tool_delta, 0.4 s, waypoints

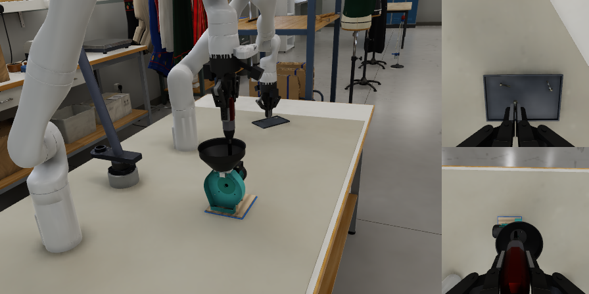R 1 299 936, 1 100 1, -40 1 -92, 30. L 185 551 1655, 0 100 0, 88 0 48, 2. Camera 605, -2 39 92, 100 6 0

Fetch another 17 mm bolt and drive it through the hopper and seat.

R500500499500500500470 L476488474507498523498
